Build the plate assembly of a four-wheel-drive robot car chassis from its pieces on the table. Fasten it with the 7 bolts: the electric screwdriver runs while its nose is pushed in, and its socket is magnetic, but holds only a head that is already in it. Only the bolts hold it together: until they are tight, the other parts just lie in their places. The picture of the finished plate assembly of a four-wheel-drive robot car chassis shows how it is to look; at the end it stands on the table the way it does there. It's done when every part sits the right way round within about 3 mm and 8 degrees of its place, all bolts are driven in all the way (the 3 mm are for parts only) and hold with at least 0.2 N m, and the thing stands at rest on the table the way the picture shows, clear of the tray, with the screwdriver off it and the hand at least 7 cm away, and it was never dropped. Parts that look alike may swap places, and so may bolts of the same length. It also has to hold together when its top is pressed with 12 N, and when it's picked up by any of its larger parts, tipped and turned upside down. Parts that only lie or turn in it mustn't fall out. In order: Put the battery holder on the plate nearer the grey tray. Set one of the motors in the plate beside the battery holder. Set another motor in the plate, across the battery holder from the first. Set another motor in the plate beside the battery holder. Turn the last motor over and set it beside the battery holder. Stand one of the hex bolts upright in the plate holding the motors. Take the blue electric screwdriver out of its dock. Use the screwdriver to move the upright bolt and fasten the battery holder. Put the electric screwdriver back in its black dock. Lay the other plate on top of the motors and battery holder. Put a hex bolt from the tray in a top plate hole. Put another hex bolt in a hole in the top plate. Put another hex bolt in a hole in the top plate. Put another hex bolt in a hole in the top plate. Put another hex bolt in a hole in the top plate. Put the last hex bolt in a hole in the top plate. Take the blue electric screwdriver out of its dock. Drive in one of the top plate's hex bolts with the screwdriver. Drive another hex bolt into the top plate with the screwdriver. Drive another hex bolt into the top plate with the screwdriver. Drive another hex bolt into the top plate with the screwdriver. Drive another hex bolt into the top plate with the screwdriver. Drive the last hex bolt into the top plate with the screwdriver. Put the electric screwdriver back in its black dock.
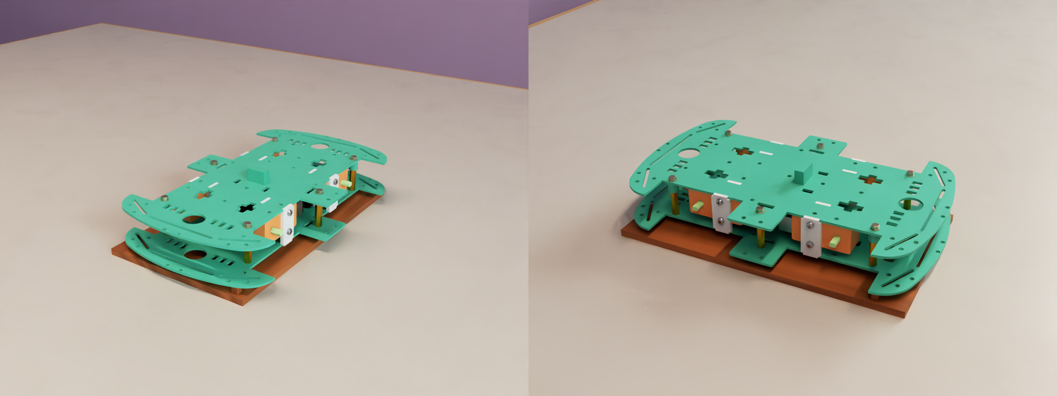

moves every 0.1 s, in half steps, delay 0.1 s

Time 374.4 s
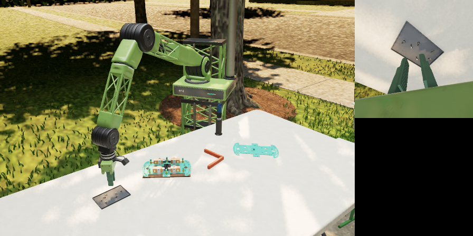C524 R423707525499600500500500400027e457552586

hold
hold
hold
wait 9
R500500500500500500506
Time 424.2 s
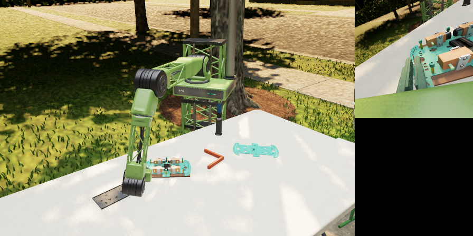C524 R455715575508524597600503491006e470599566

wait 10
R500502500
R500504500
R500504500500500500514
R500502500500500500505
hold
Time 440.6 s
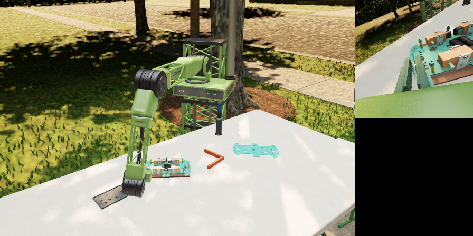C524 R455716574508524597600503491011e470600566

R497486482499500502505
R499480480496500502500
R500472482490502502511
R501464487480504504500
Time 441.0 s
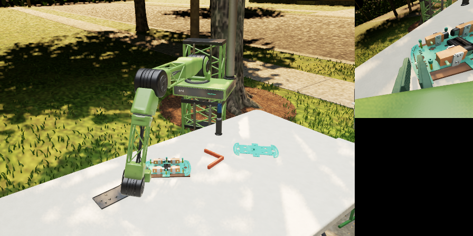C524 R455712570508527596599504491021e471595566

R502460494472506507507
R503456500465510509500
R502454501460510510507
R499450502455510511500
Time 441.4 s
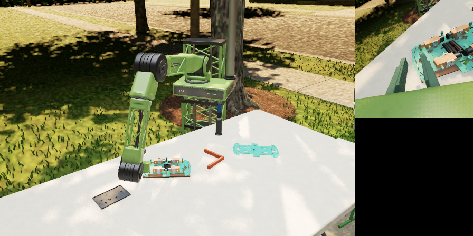C524 R455704569510544589599507485031e471578570

R502446501453512512503
R500444500451512513500
R500444497451512513500
R500442497451512513500
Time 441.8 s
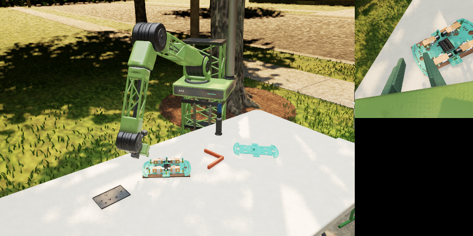C524 R455693570511573567596509474043e471547582

R498440499451512513500
R500438497450512512500
R500440494450512512504
R497442495454510513500
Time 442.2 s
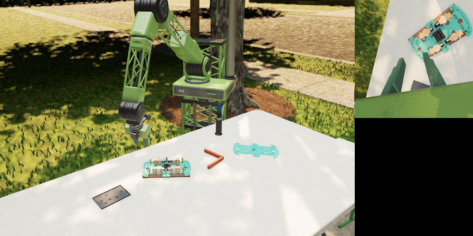C524 R455678569507595530592505462043e475513603

R498448496461510511500
R498460496469508508497
R497472497480504504500
R500486497490502502500
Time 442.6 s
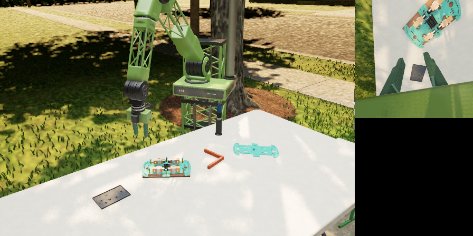C524 R455668568500600503589501455044e478500614

hold
hold
hold
R500500500
hold
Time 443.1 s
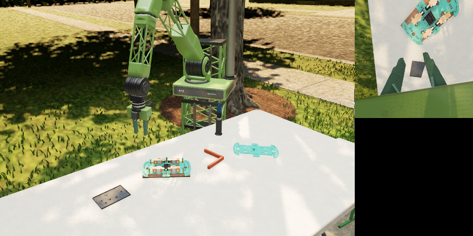C524 R455666568500600500589500454044e478500614

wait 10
B496502499
B491505499
B485510498
B480514497
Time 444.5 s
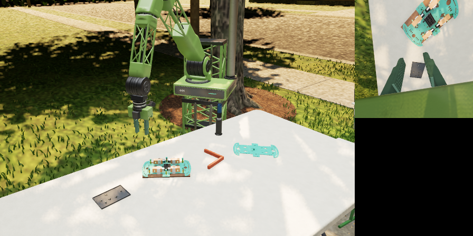C524 R457666570500600500589500454044e479500616

B474517496
B469519495
B464523494
B459526494
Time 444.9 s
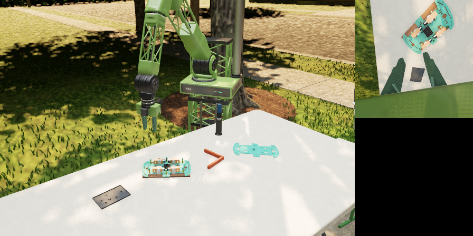C524 R468666581500600500588500453044e492500627

B455528494
R499498502 B452530493
B448532492
B445533492
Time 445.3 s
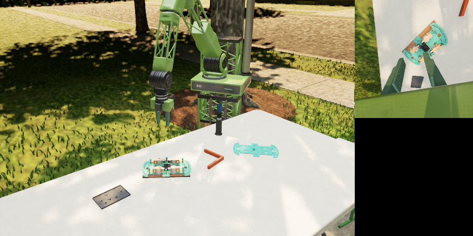C524 R485667597500600500587500451044e510500643

B442534491
B440535491
B439535491
B439535491
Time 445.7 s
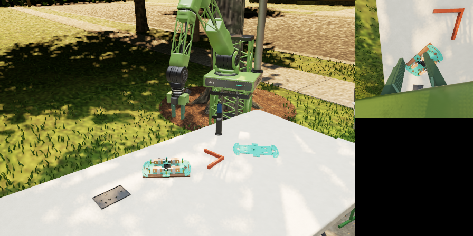C524 R506666617500600500586500449044e532500662

B439535491
B439534491
B439532491
B441531491
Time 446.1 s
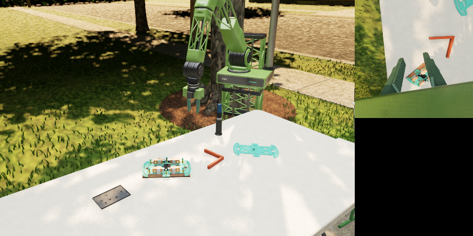C524 R527666638500600500584500446044e554500682

B444530492
B446528493
B449525493
B453523493
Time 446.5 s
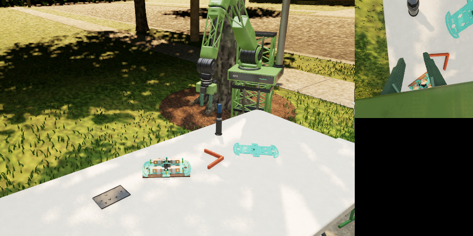C524 R546666656500600500583500444044e574500699

B458521494
B463518495
B468516495
B474513496
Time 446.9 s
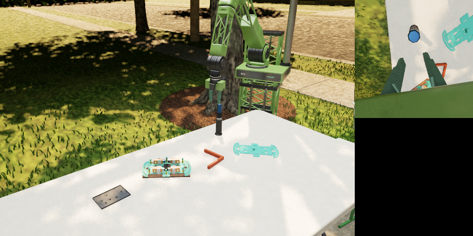C524 R558666668500600500582500443044e587500711

B479509497
B485506498
B492505499
hold
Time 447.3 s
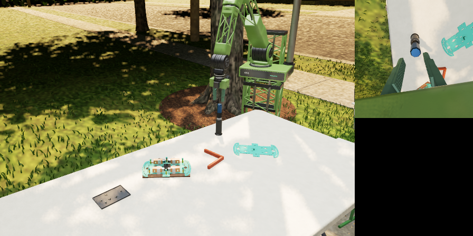C524 R564666673500600500582500442044e593500716

hold
hold
hold
hold
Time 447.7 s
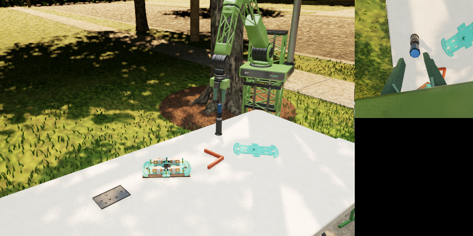C524 R564666673500600500582500442044e593500716

hold
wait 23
R500502500
R500506500500502500500
R502514501500504500500
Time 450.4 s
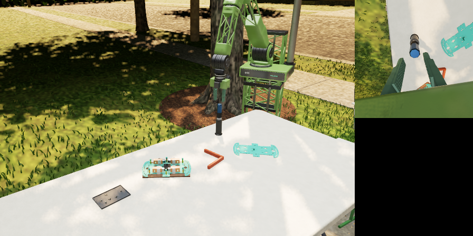C524 R564667673500600500581500442044e593500716

R503526500500506500500
R504536501500506500500
R503544500500506500500
R503548500499506502500
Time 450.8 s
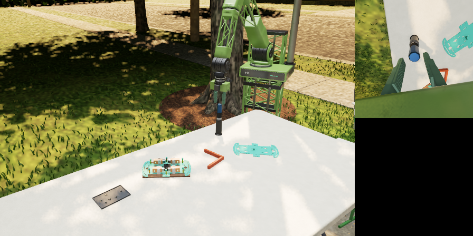C524 R564673673500600500579500439044e590505712

R503554500
R500552500
R499544502
R500534500
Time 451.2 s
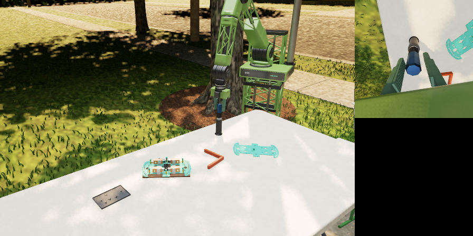C524 R564685673499600500578500437044e587513706

R500522500
R500510500
hold
R500502500500500500471
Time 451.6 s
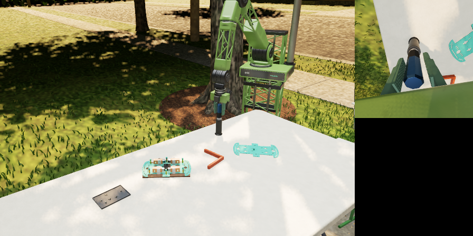C524 R564689673499600500578500437044e586516704

R500502500
hold
hold
hold
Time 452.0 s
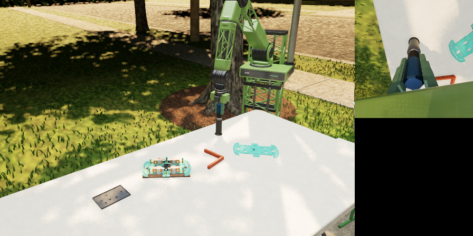C524 R565689673499600500578500437028e586516704

hold
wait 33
R500496500
R500490500
R500480500
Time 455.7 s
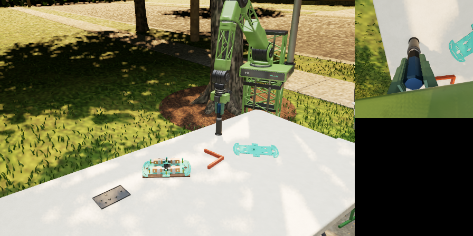C524 R564688673499600500578500437028e586515705

R500470500
R500460500
R500450500
R500440500
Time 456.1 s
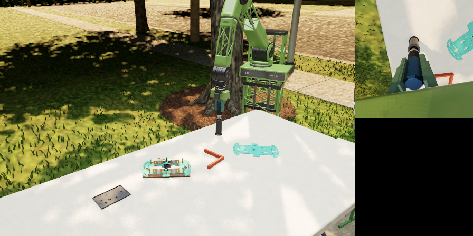C524 R564681673499600500578500437028e589509709

R500432500
R498430499
R495434493
R486448482
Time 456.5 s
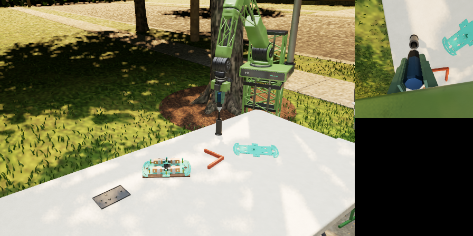C524 R564667673499600500578500437028e594499717

R475466470500502500500
R462490456500504500500
R450512445500506500500
R445532438498506499500
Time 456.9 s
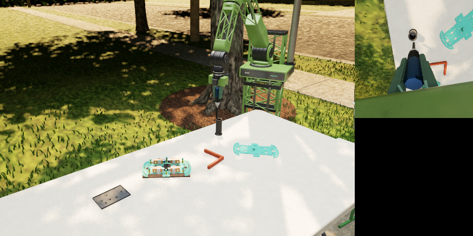C524 R558661665499600500576500435028e592501715

R445542438498504499500
R451544444499504502500
R457540452499504502500
R469530465
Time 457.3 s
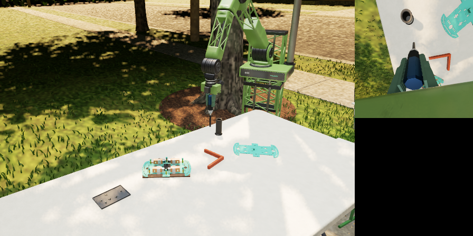C524 R546670652500600500574500433028e584514707

R480518480499502502500
R489508491
hold
hold
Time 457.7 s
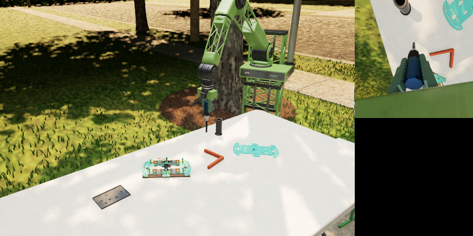C524 R542674648499600500573500432028e582518705

hold
hold
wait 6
B504497500
B512494501
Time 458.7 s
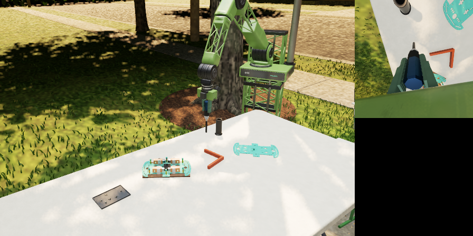C524 R542674648499600499573500432028e582518705

B520491502
B527487503
B534485503
B540481503
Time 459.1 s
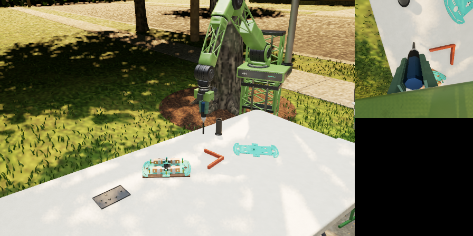C524 R534674642499600499573500432028e572518697

B545478504
B551476505
B555474505
B558472506
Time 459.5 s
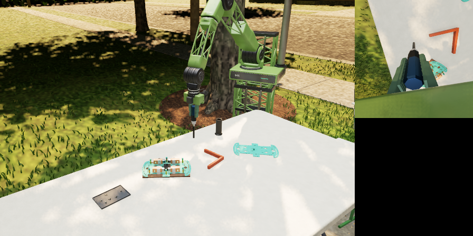C524 R518674626499600499574500433028e554518681

B559471506
B561470506
B561469505
B561469505
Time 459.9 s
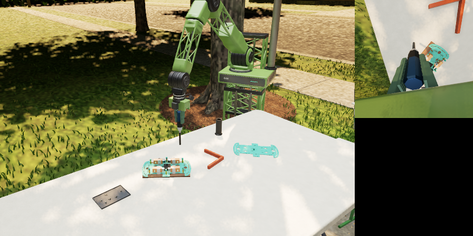C524 R496674607499600499576500434028e531518663

B559470506
B557470506
B554472505
B549474504
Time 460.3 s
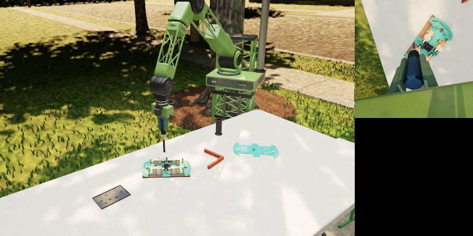C524 R475674589499600499577500436028e510518645

B544476504
B539479504
B533482503
B526486503
